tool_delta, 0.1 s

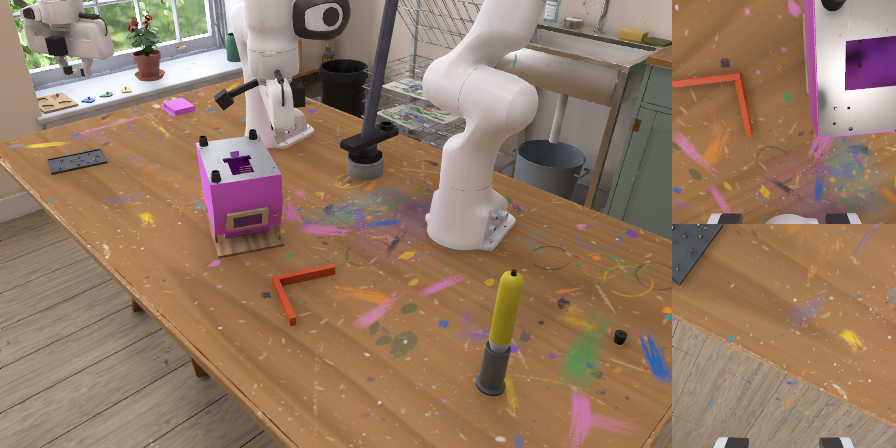R -584 407 1281, 0 100 -1, 96 0 -29, 36. L -109 433 1010, 0 100 0, -23 0 97, 42. Camera 735, 0 54 84, 100 0 0

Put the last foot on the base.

R500500500 L483447502501499500500
